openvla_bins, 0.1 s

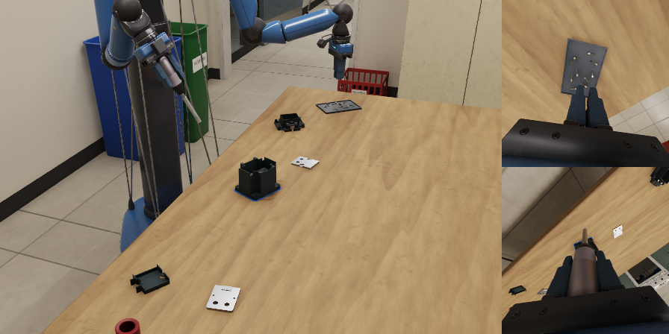R -215 -245 1483, 52 80 29, 67 -60 45, 37. L 329 -344 1980, 2 89 46, -34 -43 84, 9. Base. Camera 737, -2 -89 -46

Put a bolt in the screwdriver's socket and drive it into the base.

128 128 128 128 128 128 72 123 134 131 127 102 114 26 128 128 128
